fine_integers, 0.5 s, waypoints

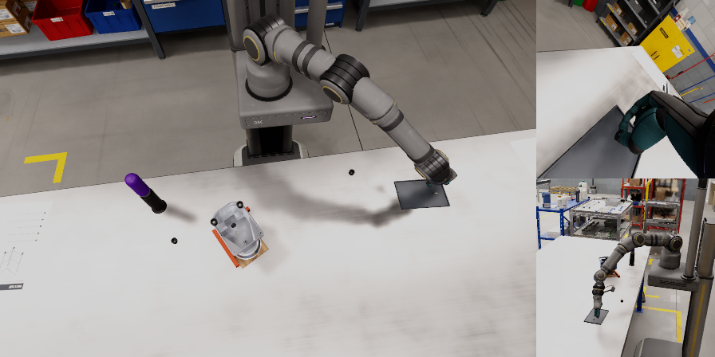R 393 485 23, 1 0 -100, -12 99 0, 0, tips 15 34 90, 16 45 91, 5 37 55. Base. Camera 754 -33 870, -46 0 -89, 9 100 -4
39269,48528,2260,-1888,31285,-62,0,1534,3421,8976,1577,4546,9077,532,3737,5497,0,0,0

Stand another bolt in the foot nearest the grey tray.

37110,40654,5799,-3852,31147,55,0,1585,3614,8876,1638,4340,9026,531,3743,5518,7,-21,1
